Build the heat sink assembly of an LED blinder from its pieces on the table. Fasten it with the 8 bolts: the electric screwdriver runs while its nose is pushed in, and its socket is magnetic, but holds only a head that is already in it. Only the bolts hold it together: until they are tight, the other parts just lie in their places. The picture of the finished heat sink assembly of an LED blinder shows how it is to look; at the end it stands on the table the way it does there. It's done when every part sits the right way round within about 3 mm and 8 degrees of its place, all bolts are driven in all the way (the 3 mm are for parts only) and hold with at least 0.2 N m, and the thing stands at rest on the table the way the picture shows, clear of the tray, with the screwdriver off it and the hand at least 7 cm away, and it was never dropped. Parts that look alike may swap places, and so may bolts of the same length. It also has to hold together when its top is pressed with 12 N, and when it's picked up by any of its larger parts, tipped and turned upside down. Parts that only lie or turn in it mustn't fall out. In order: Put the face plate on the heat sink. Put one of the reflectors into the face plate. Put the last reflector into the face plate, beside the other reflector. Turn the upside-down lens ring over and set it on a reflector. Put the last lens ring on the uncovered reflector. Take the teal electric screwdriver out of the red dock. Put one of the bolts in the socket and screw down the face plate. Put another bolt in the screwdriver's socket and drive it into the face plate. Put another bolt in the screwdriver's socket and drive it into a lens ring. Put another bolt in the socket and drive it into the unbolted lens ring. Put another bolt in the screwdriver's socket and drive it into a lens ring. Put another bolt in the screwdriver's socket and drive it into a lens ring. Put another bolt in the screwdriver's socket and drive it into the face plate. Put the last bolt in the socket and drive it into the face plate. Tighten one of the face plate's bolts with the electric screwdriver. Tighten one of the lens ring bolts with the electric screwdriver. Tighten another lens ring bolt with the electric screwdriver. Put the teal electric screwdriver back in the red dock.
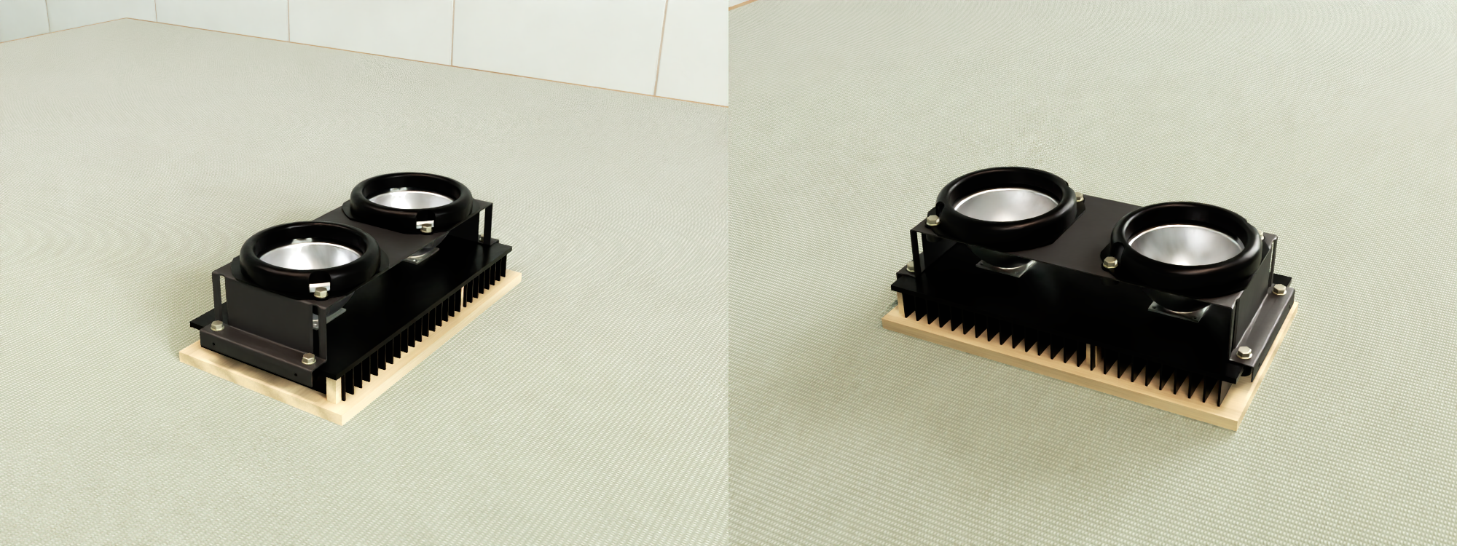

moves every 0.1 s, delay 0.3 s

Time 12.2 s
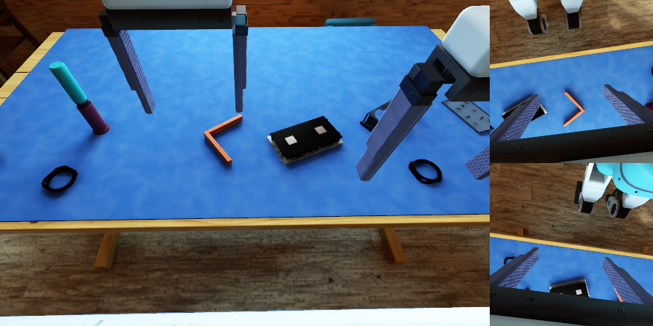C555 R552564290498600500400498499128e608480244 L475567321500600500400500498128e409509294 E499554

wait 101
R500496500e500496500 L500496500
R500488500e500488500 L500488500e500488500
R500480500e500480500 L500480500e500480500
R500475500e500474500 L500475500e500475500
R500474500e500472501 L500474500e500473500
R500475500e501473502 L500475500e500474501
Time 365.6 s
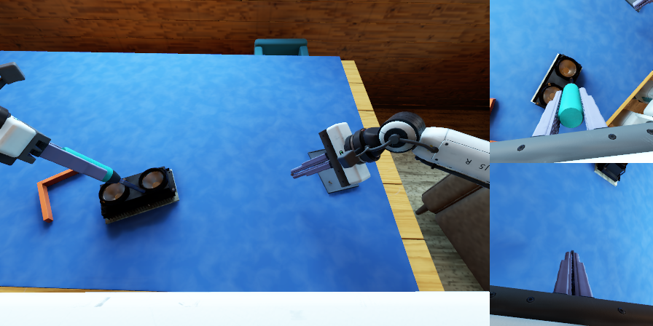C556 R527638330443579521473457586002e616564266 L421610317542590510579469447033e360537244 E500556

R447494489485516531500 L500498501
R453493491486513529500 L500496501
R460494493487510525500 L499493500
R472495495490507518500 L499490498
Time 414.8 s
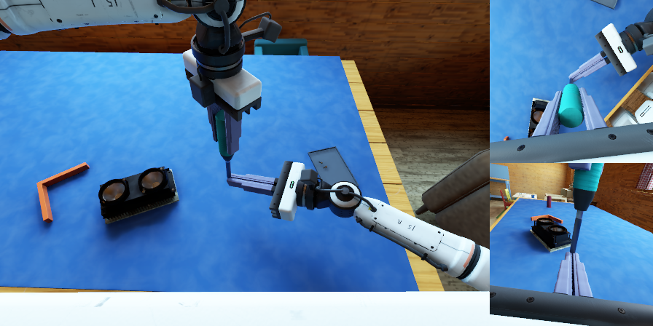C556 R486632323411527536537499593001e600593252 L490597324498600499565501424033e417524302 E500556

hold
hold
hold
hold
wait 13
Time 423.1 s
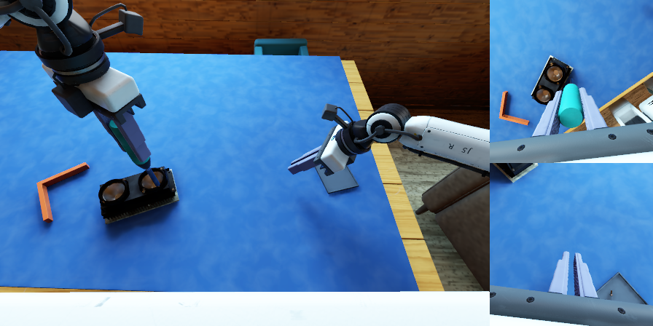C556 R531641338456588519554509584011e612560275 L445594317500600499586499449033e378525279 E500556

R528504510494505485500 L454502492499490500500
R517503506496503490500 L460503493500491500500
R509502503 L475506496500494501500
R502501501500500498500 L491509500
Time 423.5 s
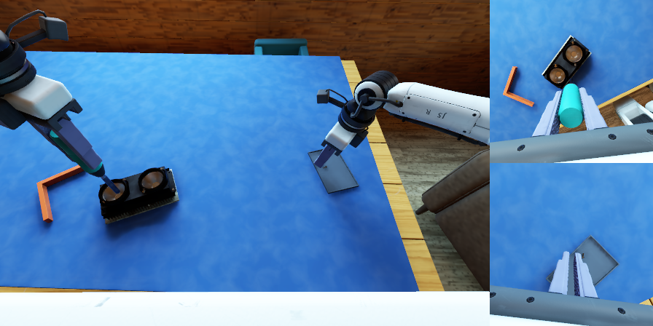C556 R552645345491599505564502577011e603556285 L422595313500600498593499464033e366529261 E500556

L499507502
hold
hold
hold
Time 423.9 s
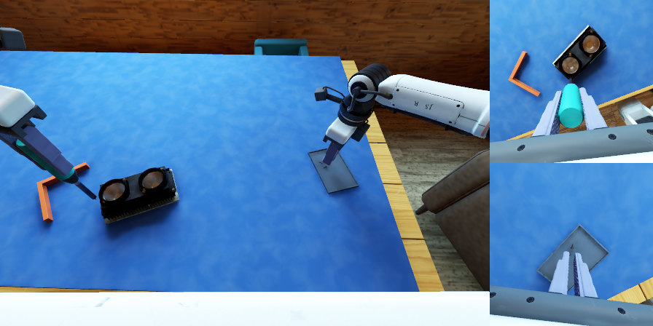C556 R557645346501600502567498575011e599555288 L411598312500600498596499472033e362531253 E500556

hold
hold
hold
hold
hold
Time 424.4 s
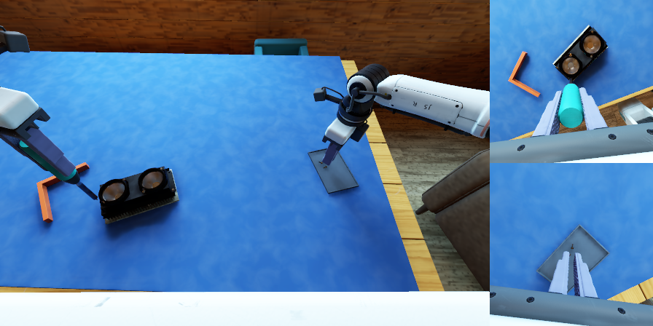C556 R557645346501600502566498575011e599555288 L411598312500600498596499472033e363531253 E500556

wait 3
L500501500
L500505500e500498499
Re499497502 L499510499
L499513499
L499514498
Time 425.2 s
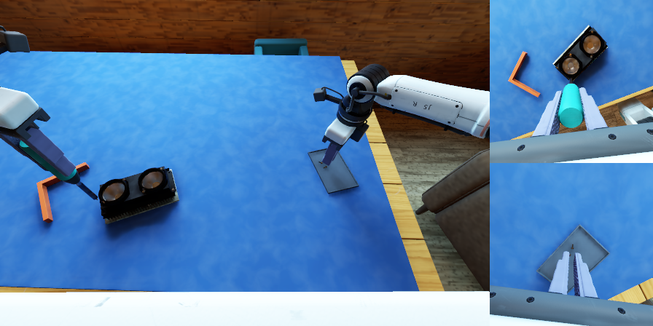C556 R557645346501600502566498575011e599555288 L411599312500600498596499472033e363531253 E500556

L499510499
L500505500
L500503501
L500502501
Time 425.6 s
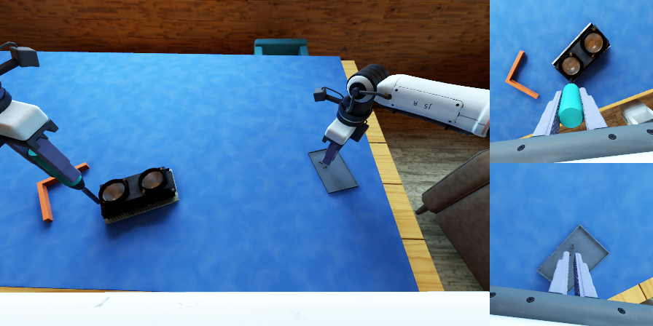C556 R557646346501600502566498575011e599554288 L410605312500600498596499472033e362532253 E500556

hold
hold
hold
hold
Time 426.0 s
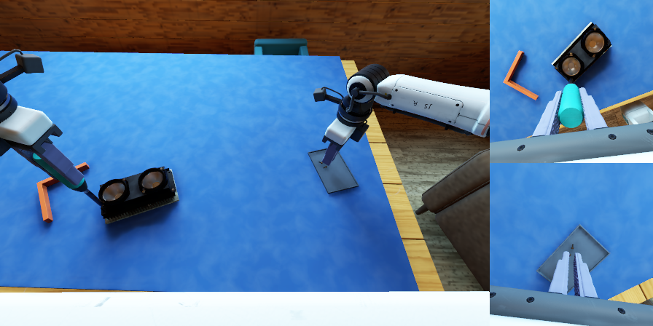C556 R557646346501600502566498575011e599554288 L410607312500600498596499472033e362532253 E500556

hold
hold
L500499499
L500498499
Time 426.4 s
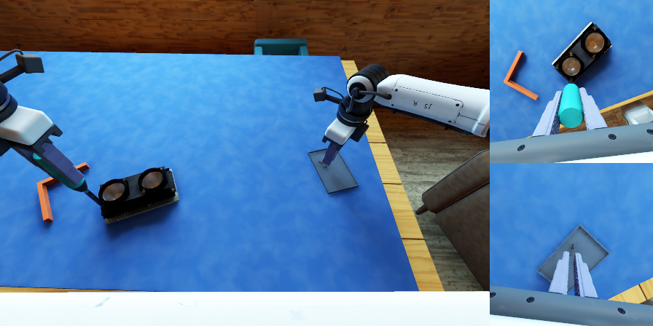C556 R557646346501600502566498575011e599554288 L410607312500600498596499472033e362532253 E500556

L500498501
L501499502
L501499502
hold
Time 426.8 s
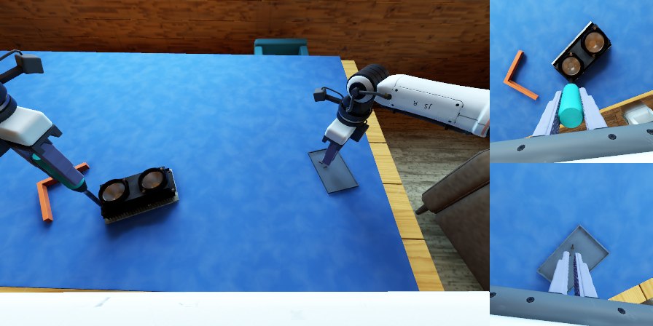C556 R557645346501600502566498575011e599554288 L410606312500600498596499472033e362532253 E500556

L499499501
L499500500
hold
L499500499
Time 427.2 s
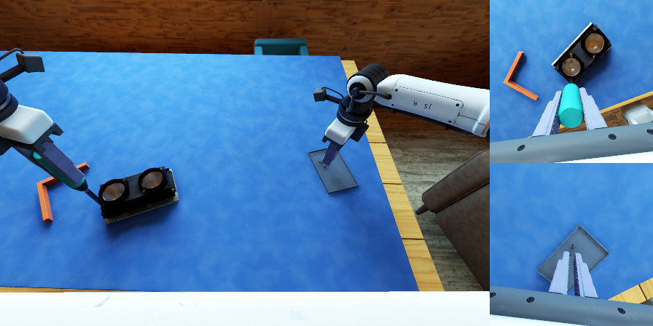C556 R557645346501600502566498575011e599554288 L410606312500600498596499472033e363532253 E500556

L500500498
hold
L502501499500500500500
hold
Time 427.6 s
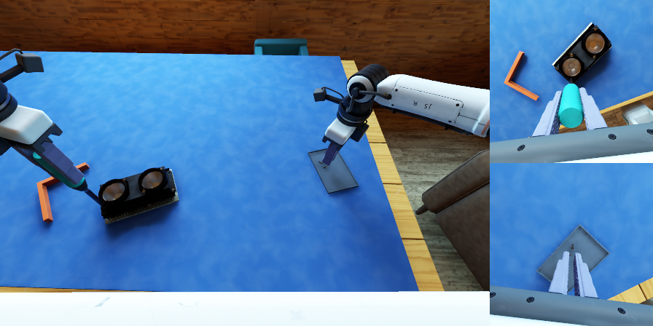C556 R557645346501600502566498575011e599554288 L410607312500600498596499472033e362532253 E500556

L501501501
L500502501
L500503501
L500503500
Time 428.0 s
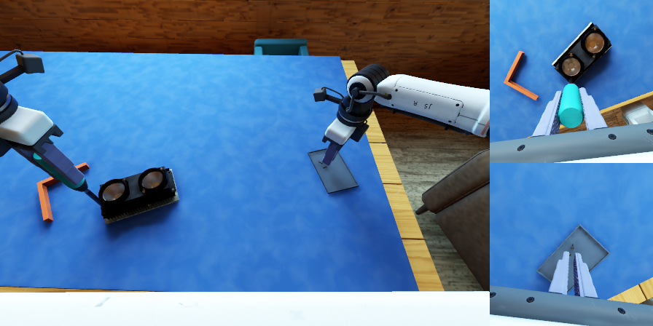C556 R557645346501600502566498575011e599554288 L410607312500600498596500472033e362532253 E500556

L499502499
L500502499
L501502500
hold
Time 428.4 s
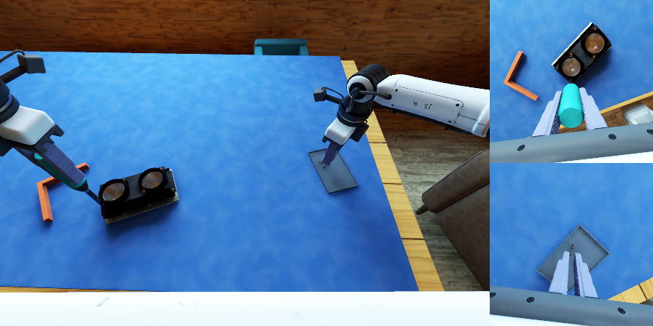C556 R557646346501600502566498575011e599554288 L410607312500600498596500472033e362532253 E500556

L501503501
L500503502
L499501502
L499499501
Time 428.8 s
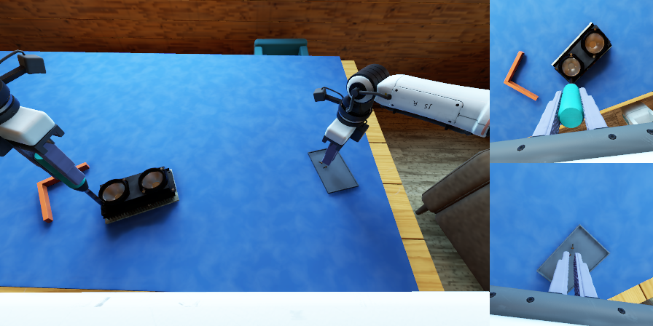C556 R557646346501600502566498575011e599554288 L410607312500600498596500472033e363532254 E500556

L498499500
hold
L500499500
hold
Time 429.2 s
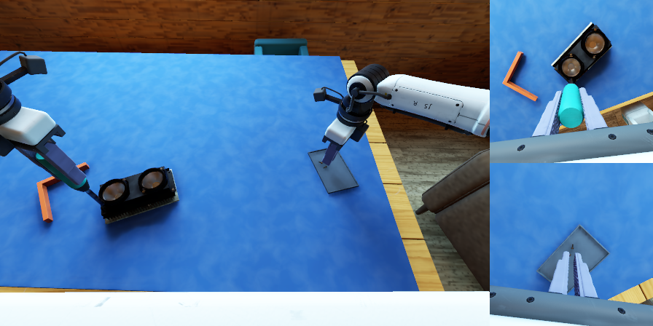C556 R557645346501600502566498575011e599554288 L411608313500600498596499472033e363532254 E500556

hold
L500499500
hold
hold
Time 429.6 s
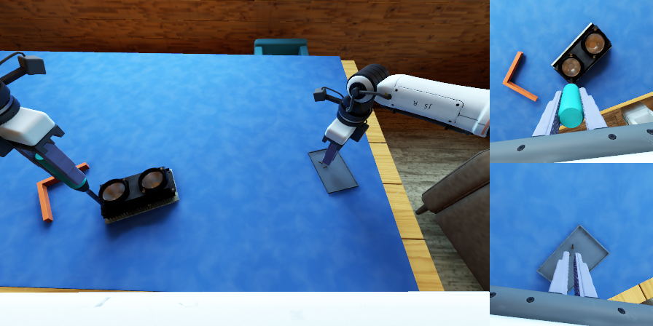C556 R557645346501600502566498575011e599554288 L410608313500600498596499472033e363532253 E500556

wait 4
R499503502 L500500499
R496508504499498500500 L500502499
R494512504 L500504499
R494516504500498500500 L500505499
R496515503 L499506498
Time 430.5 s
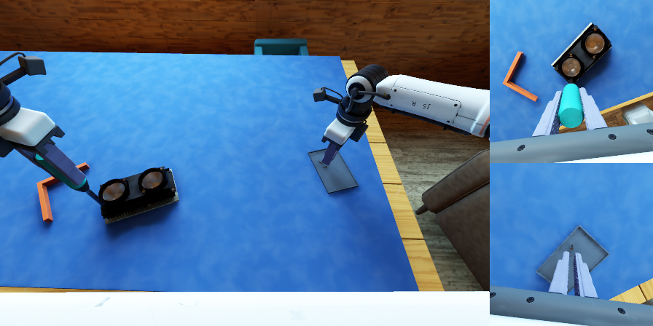C556 R556646347501600502566498575011e598555289 L410608312500600498596499472033e362532253 E500556

R498509502500499500500 L499506498
R499504501 L499506498
L499506498
L499506498
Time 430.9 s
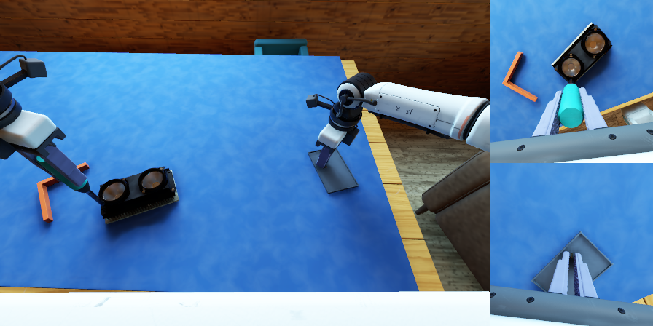C556 R554652349501600501564499577011e593558290 L410609312500600499596499472033e362532253 E500556

L499507498
hold
hold
L499507498
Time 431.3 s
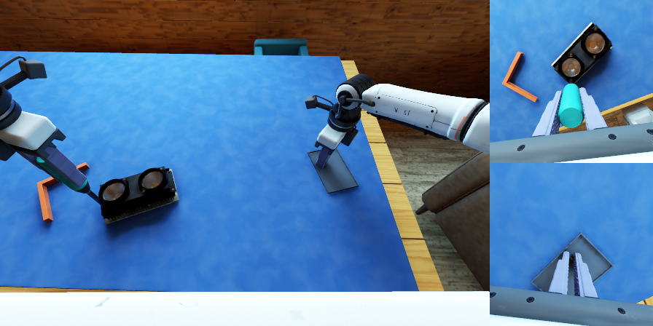C556 R554653349500600501564499577011e593559291 L410609312500600499596499472033e362533253 E500556

L499508498
hold
hold
hold
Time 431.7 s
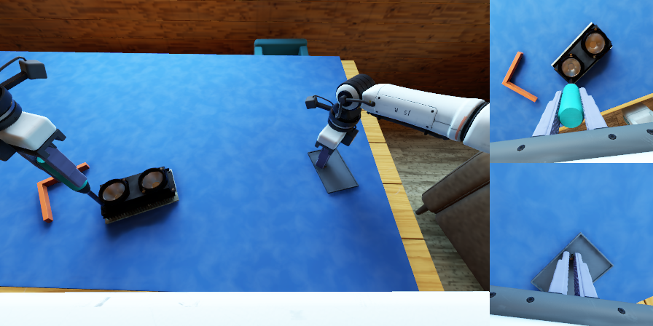C556 R554653349500600501564499577011e593558291 L410609312500600499596500472033e362533253 E500556

hold
hold
R500500501500500500497
hold
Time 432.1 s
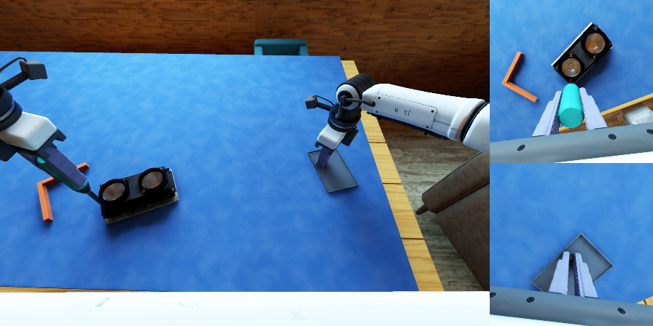C556 R554653349500600501564499577011e593558291 L410609312500600499596500472033e362533253 E500556

hold
hold
R499500500500500500497
hold
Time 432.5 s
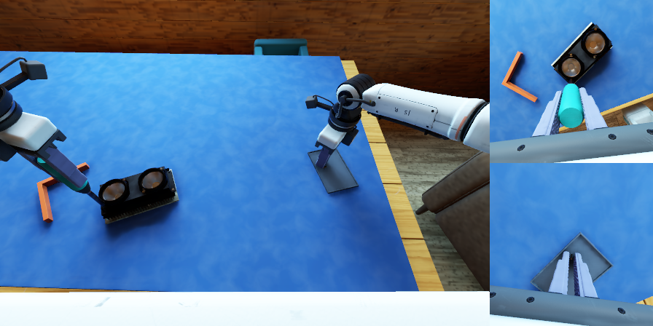C556 R554653349500600501564499577007e593558291 L410609312500600499596500472033e362533253 E500556

hold
hold
hold
hold
